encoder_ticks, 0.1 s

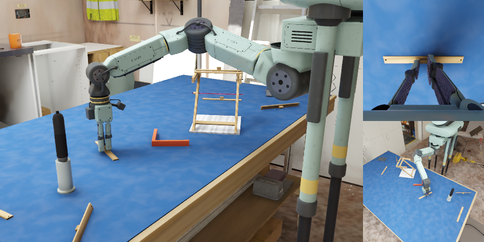R joints 11 109 -115 78 -65 71 172, 780 238 26, 0 0 -100, -91 42 0, 17. Torso joints 616. Base. Camera -184 1107 529, 56 -77 -32, -81 -59 -1
2178,3287,735,2935,1311,2854,4011,17,616,0,0,2048

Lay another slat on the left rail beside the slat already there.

2180,3290,737,2939,1313,2855,4013,11,616,0,0,2048
